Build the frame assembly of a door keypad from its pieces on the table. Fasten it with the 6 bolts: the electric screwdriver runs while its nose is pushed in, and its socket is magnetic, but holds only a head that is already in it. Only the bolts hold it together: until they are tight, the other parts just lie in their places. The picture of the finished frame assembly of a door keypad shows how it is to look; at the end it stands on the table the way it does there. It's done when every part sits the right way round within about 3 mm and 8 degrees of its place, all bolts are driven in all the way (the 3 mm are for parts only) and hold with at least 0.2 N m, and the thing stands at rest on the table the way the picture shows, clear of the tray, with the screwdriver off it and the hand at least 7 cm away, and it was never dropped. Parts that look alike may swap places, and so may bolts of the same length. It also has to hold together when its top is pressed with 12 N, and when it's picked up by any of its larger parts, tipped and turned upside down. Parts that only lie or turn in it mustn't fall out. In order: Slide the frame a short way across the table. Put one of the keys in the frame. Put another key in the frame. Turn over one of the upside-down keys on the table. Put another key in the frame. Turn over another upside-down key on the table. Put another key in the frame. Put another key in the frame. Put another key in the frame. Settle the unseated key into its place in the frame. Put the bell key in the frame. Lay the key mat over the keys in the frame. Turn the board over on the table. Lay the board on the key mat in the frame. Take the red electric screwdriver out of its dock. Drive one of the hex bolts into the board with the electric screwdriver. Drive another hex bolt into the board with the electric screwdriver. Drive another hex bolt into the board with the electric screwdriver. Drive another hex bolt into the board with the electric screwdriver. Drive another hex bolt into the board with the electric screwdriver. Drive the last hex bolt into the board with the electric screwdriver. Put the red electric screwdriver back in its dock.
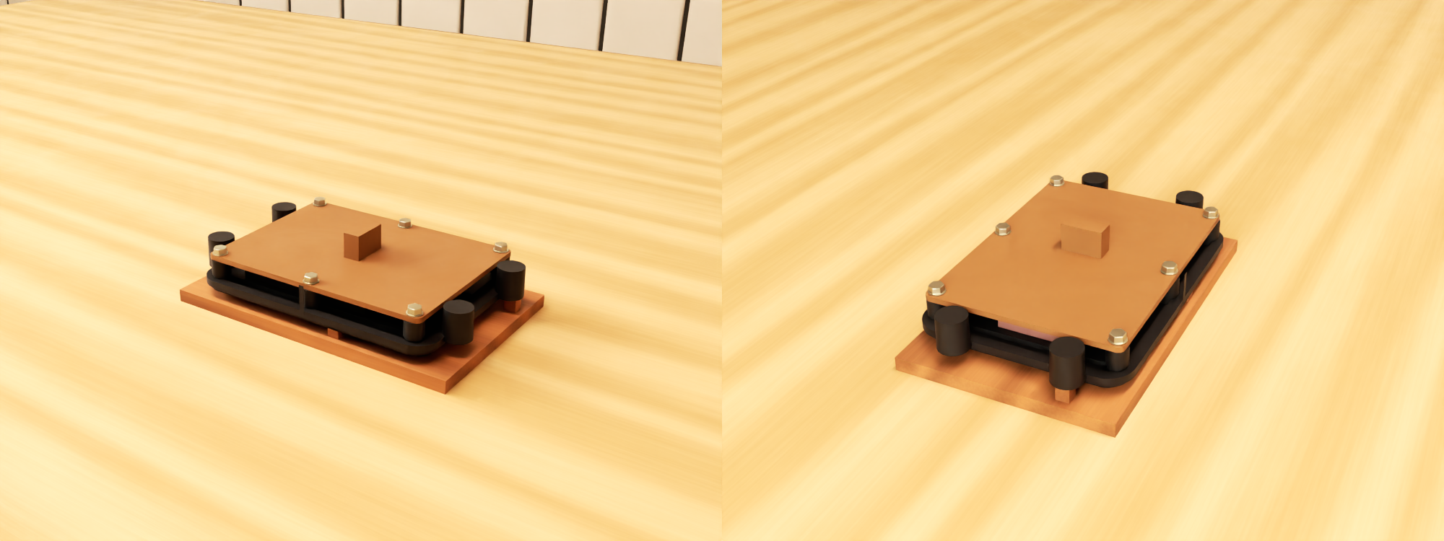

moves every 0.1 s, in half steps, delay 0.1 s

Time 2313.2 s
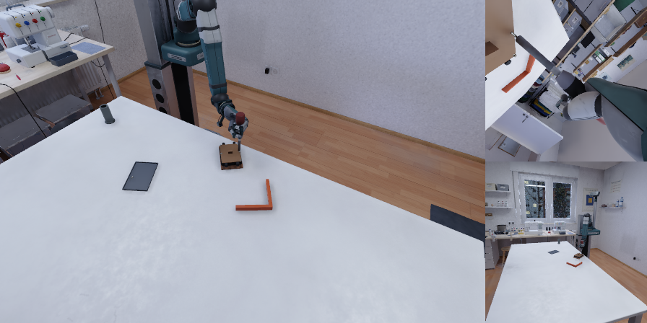C545 R497652437477500403597494477000t535565602i520540565m505540564e468568526

hold
R497500499m500506495
hold
R499500498
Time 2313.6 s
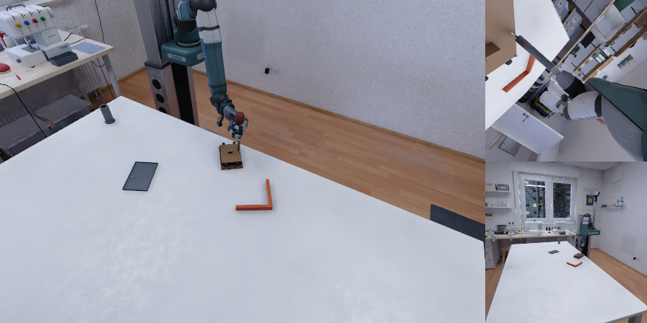C545 R497651437476500403597493477000t535565602i520540565m505540564e467567526

R501500497
hold
R502500499
R502500499i501509494
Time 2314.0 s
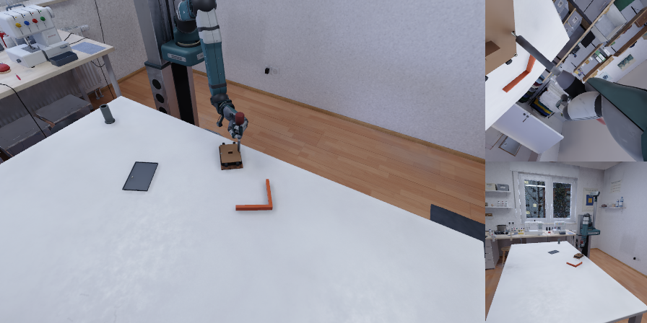C545 R497651437476500403597493476000t535565602i520540565m505540564e467568526

R503500501m501506495
hold
hold
R499500503
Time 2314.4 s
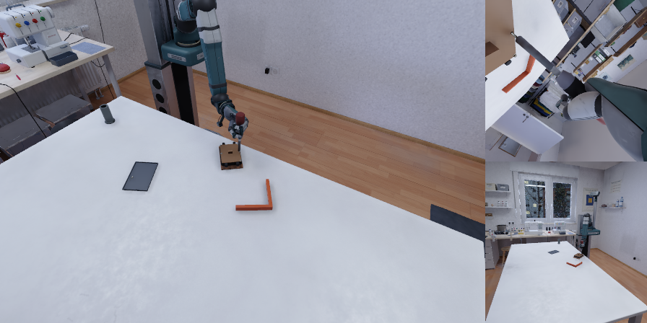C545 R497651437477500403597493477000t535565602i520540565m506540564e468568526

R497500503
hold
hold
R497498499
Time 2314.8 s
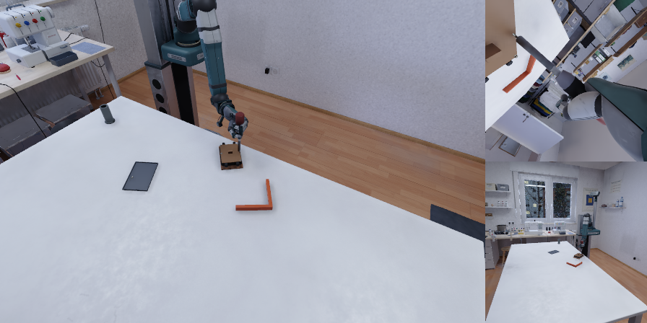C545 R497652437477500403597494477000t535565602i520540565m506540563e468568526

Rm500506496
R499498498
hold
R502498499
hold
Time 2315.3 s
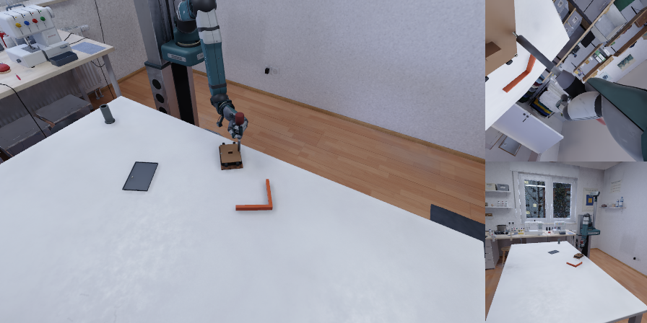C545 R497652437476500403597493476000t535565602i520540565m506540564e467568526

hold
Rm499506495
R501500502
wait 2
Ri501509493
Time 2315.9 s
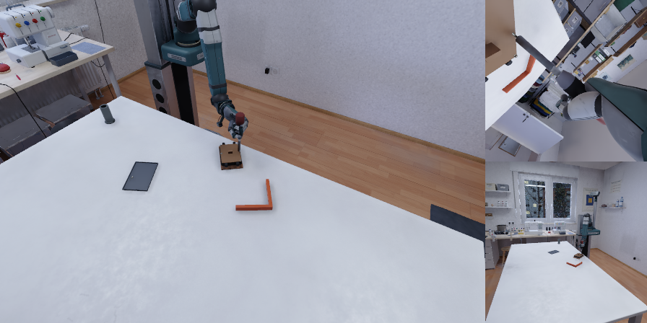C545 R497652437477500403597493477000t535565602i520540565m505540564e468568526

hold
R498500501m501506495
hold
R501502502
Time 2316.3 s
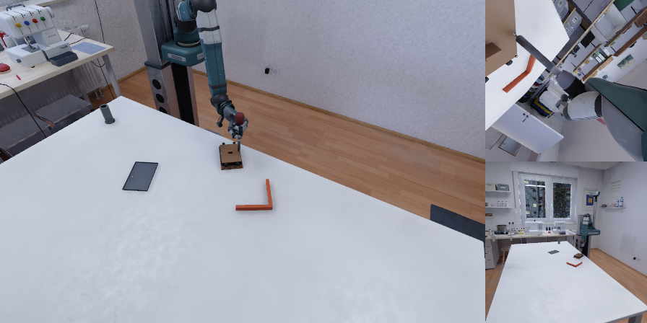C545 R497652437476500403597493476000t535565602i520540564m505540563e468568526

Ri501509494
hold
hold
R500500500m500507496
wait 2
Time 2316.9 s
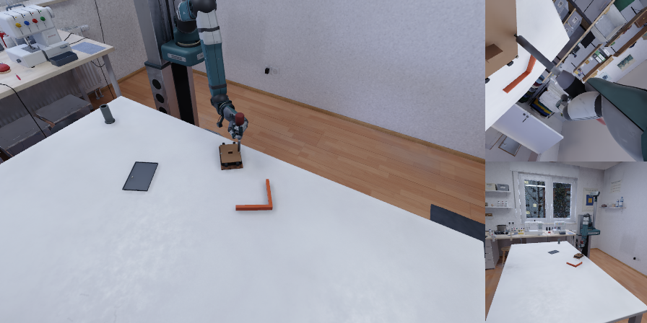C545 R497652437477500403597493477000t535565602i520540564m506540563e468568526

hold
hold
hold
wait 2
Ri502509494
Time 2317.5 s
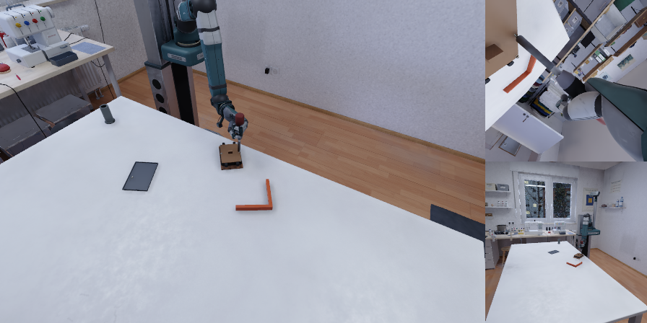C545 R497652437476500403597493477000t535565602i520540565m505540564e468568526

hold
hold
hold
hold
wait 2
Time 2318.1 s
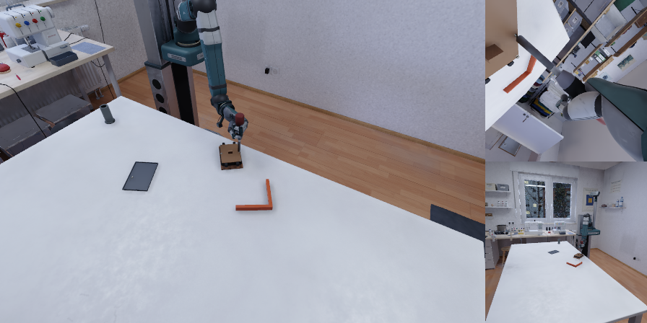C545 R497652437477500403597493477000t535565602i521540565m506540564e468568526

hold
Ri501509494
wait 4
Ri501509493
Rm500506495
hold
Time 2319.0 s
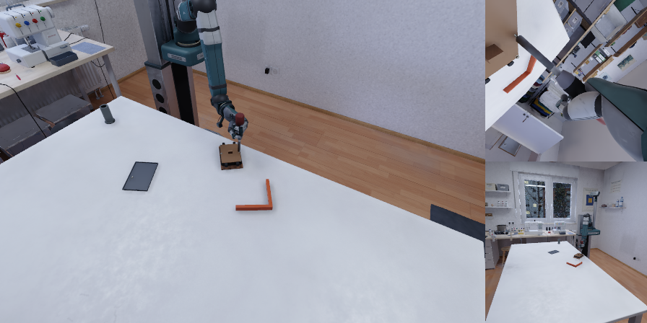C545 R497652437477500403597493477000t535565602i520540565m505540564e468568526

hold
hold
hold
R500502500
R500506500
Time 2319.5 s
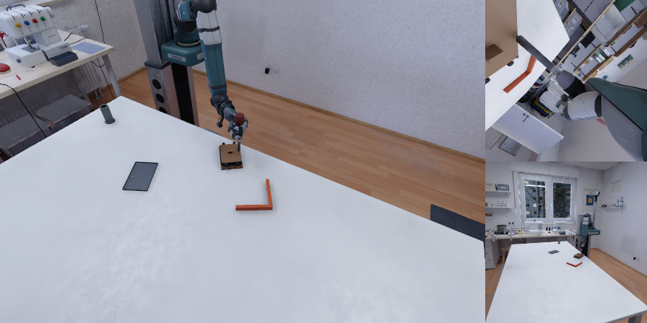C545 R497653437477500403597493477000t535565602i520540564m505540563e468568526

R499508498
R499510498
R500512500i501509494
R500512500
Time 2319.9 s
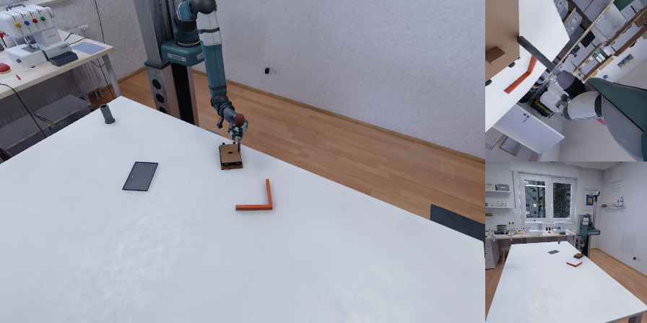C545 R497654437476501403597493476000t535565602i520540564m505540563e468569526

hold
Rm500507496
Ri501509494
hold
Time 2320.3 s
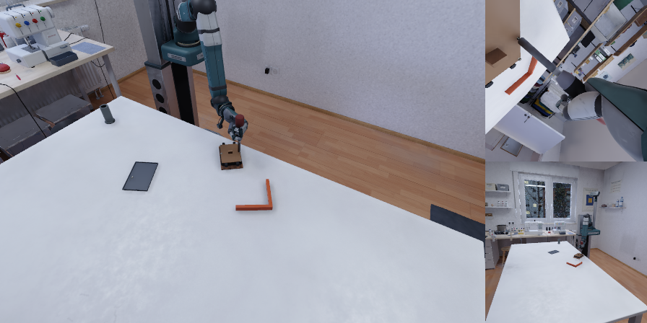C545 R497654437476502403597493476000t535565602i520540564m505540564e468570525

hold
hold
hold
hold
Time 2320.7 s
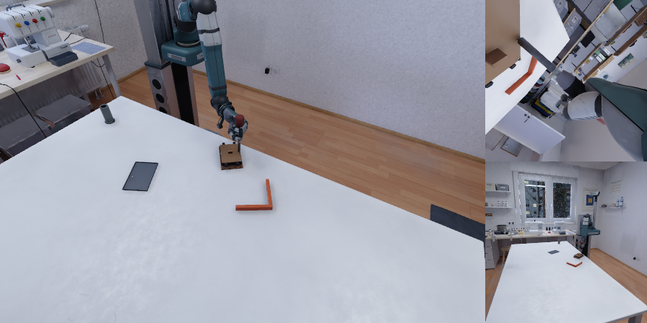C545 R497654437476502403597492476000t535565602i520540565m505540564e468570525

hold
hold
hold
hold
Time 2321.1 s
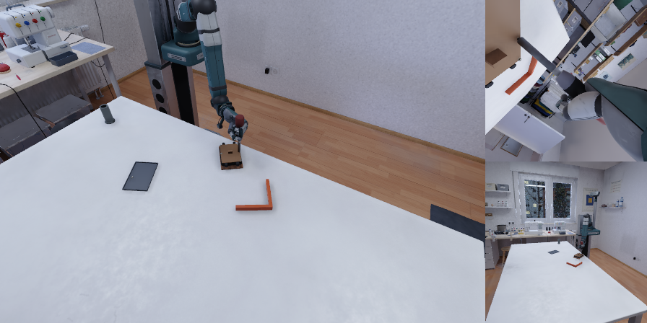C545 R497654437476502403597492476000t535565602i520540565m505540564e468570525

hold
Rm501506495
R501502502
R503498503
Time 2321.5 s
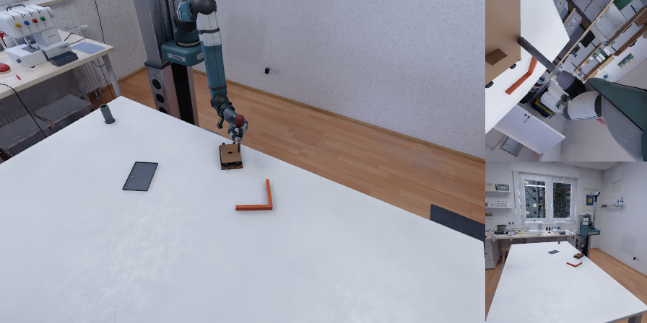C545 R497654437476502403597493476000t535565602i520540565m506540564e468570525

R503498503
R501500502
hold
hold
Ri502509494m500506495
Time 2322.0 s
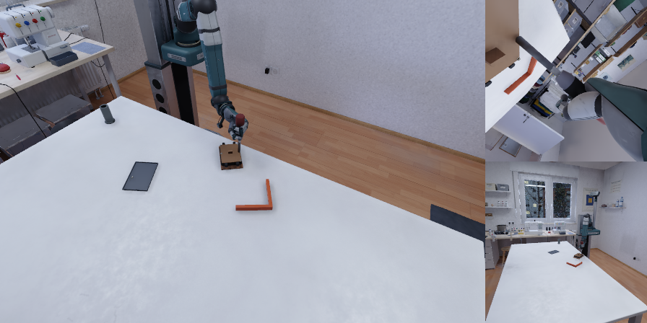C545 R497653437477501403597493477000t535565602i520540565m506540564e468569526

hold
hold
hold
hold
hold
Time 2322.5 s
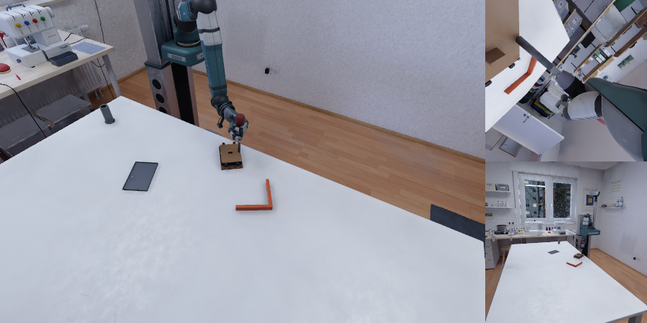C545 R497653437477501403597494477000t535565602i521540565m506540563e468569526

Ri501509494
hold
hold
hold
Rm500506496
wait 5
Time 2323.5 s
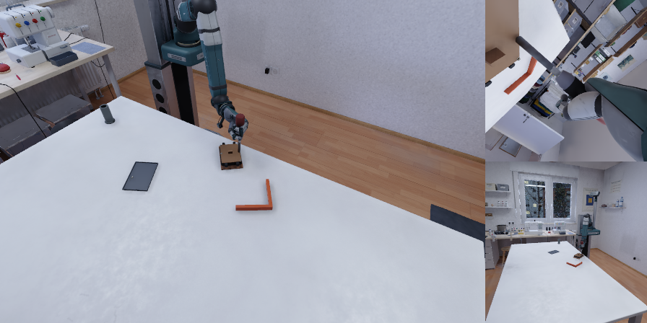C545 R497653437477501403597493477000t535565602i520540565m505540564e468569526

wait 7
Rm500506495
hold
hold
Ri501509494
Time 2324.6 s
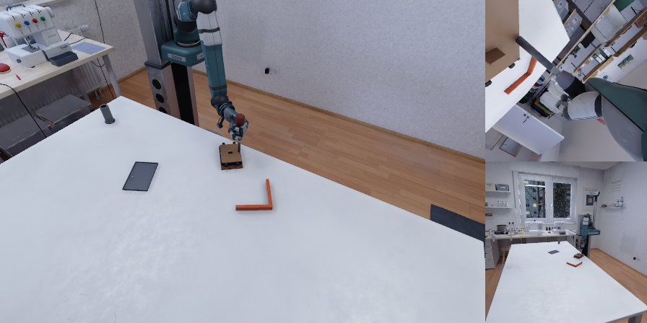C545 R497653437477501403597493477000t535565602i520540565m505540564e468569526

hold
hold
hold
hold
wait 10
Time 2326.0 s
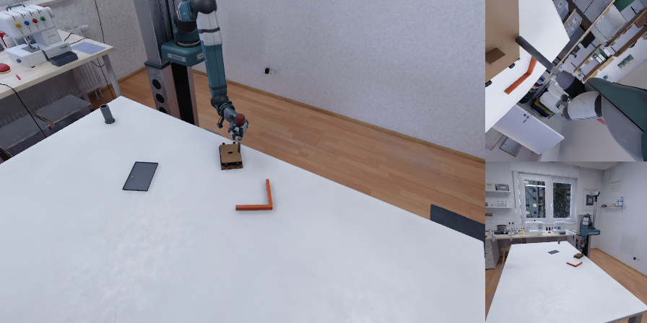C545 R497654437477501403597493477000t535565602i520540565m505540564e468569526

hold
hold
hold
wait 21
Ri501509493
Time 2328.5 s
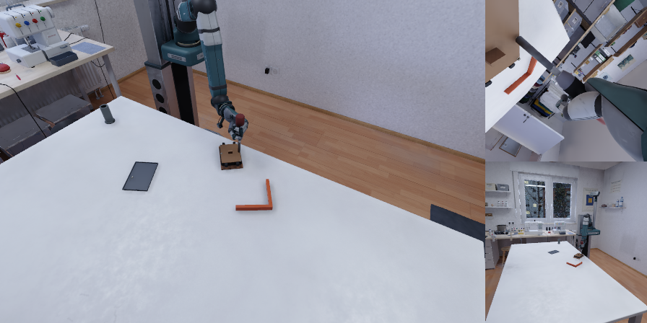C545 R497654437477501403597493477000t535565602i520540565m505540564e468569526

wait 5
Rm501506496
hold
Ri502509494
hold
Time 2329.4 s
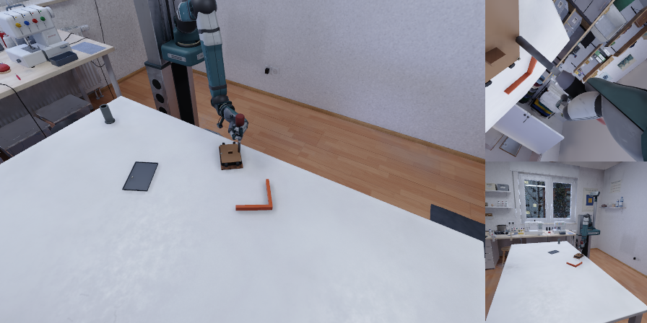C545 R497654437477501403597493477000t535565602i520540564m506540563e468569526

hold
Rm500506496
hold
Ri501509494
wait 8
R500500500m500506496
R500504500
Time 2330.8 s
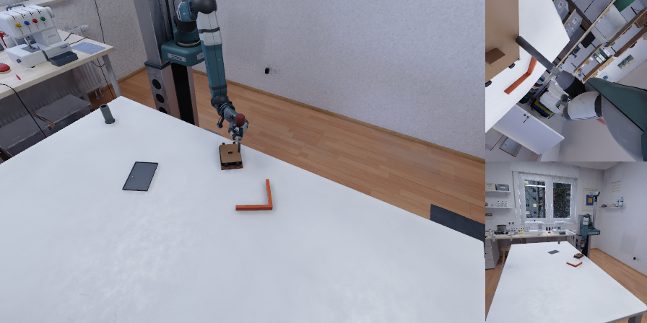C545 R497653437477501403597493477000t535565602i520540565m506540564e468569526

R497508497
R494512496
R494516496
R497516497m500506495
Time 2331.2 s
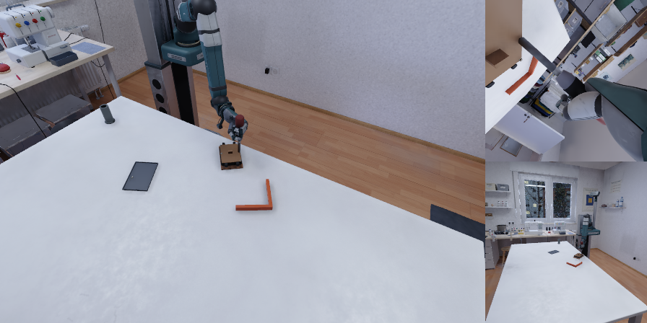C545 R497655437476501403597493476000t535565602i520540565m505540564e468570525

R497520497499500503500
R497522497
R497522497
hold
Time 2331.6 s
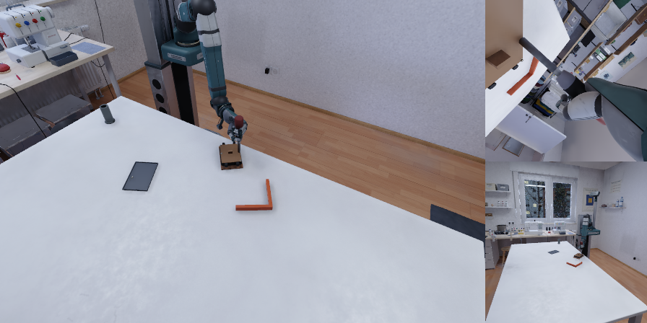C545 R496655436476503403597492476000t535565602i520540565m505540564e468571525

hold
hold
R500520500494500506500
Ri501509493
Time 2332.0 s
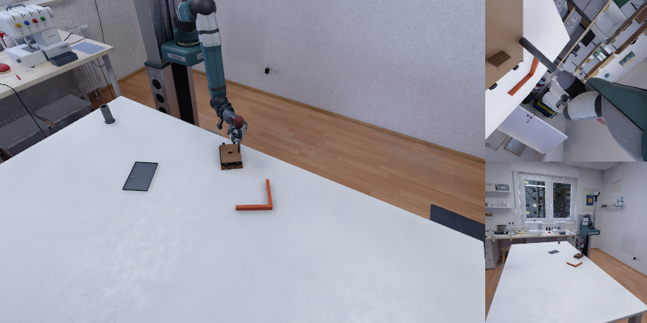C545 R496656436476504403597492476000t535565602i520540565m505540564e467570525

hold
hold
hold
hold
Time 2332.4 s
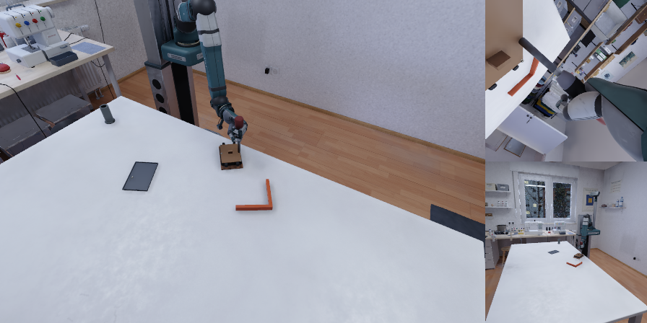C545 R496656436476504403597492476000t535565602i520540564m505540564e468570525

Ri501509494
hold
hold
hold
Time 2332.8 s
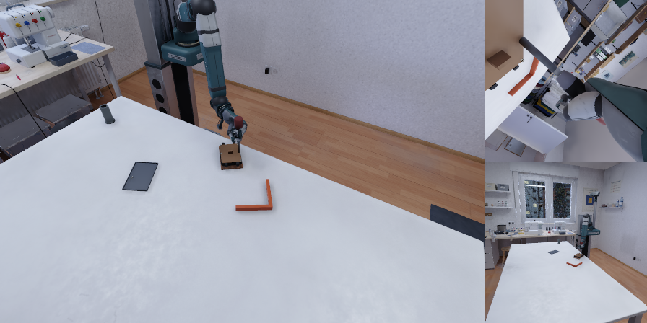C545 R496656436476504403597491476000t535565602i520540564m505540564e467571525

hold
Ri502509494
hold
Rm501506495
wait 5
R501512504
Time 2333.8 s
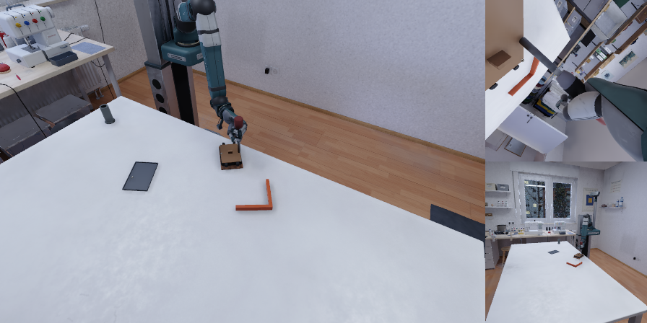C545 R496656436476504403597492476000t535565602i520540564m506540564e467570525

R503502508
R503496508492500503500
R499494504493500498500
R488500502497502491500
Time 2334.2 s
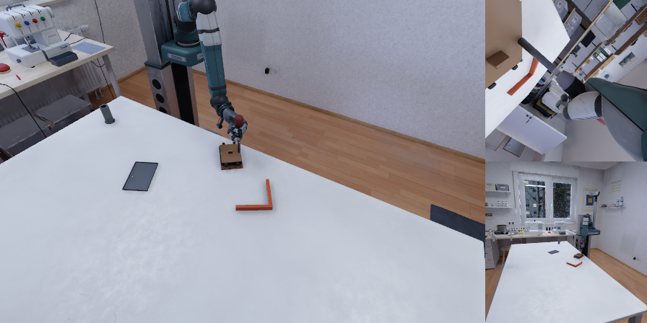C545 R496655437476503403597492476000t535565602i520540565m506540563e467569526

R476506498502504480500
R466512495503504473500
R462514494503506467500
R463516496503504467500
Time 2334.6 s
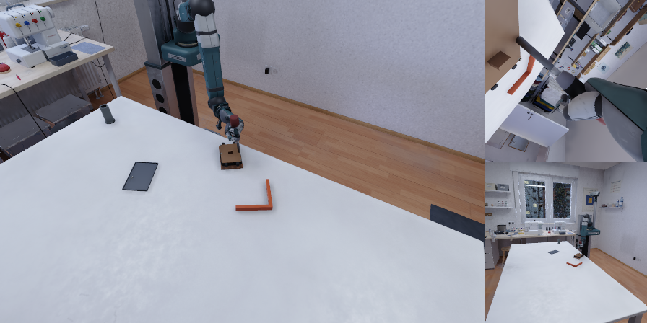C545 R492655436475507404594480474000t535565602i520540565m506540563e466571524

R466516499503504472500m500506495
R472514499503504478500
R478512497502502482500
R485506499500502489500
